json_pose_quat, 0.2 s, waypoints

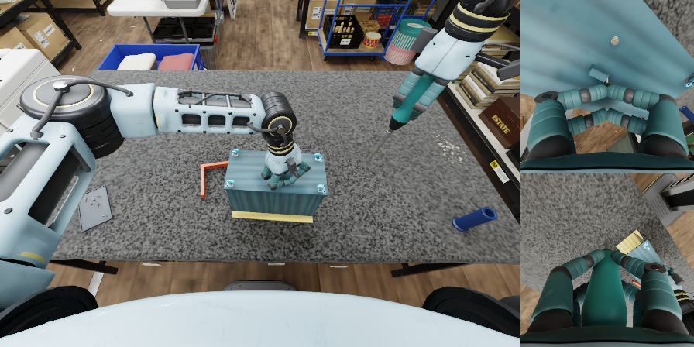R 452 -293 1159, 1 0 -100, -71 71 -1, 7, tips 21 -11 128, 19 12 129, -19 7 128, -19 -10 128. L 408 -74 944, -8 -20 -98, 47 -87 14, 0, tips 19 6 109, 19 -6 109, -19 -6 109, -19 6 109. Base. Head 0 58. Camera 123 -2 1438, 53 0 -85, 0 -100 0
{"right": {"position": [0.452, -0.293, 1.159], "rotation": [0.005, -0.382, 0.924, -0.002], "gripper": 0.007, "thumb": [0.021, -0.011, 0.128], "index": [0.019, 0.012, 0.129], "middle": [-0.019, 0.007, 0.128], "ring": [-0.019, -0.010, 0.128]}, "left": {"position": [0.408, -0.074, 0.944], "rotation": [0.087, 0.966, 0.236, -0.061], "gripper": 0.000, "thumb": [0.019, 0.006, 0.109], "index": [0.019, -0.006, 0.109], "middle": [-0.019, -0.006, 0.109], "ring": [-0.019, 0.006, 0.109]}, "base": [0.000, 0.000, 0.000], "head": [0.001, 1.013]}

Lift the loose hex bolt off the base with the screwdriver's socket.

{"right": {"position": [0.452, -0.293, 1.161], "gripper": 0.000, "thumb": [0.018, 0.008, 0.118], "index": [0.019, -0.020, 0.107], "middle": [-0.019, -0.020, 0.108], "ring": [-0.019, 0.018, 0.109]}, "left": {"position": [0.407, -0.074, 0.947], "thumb": [0.019, 0.003, 0.107], "index": [0.019, -0.002, 0.106], "middle": [-0.019, -0.002, 0.106], "ring": [-0.019, 0.001, 0.106]}}
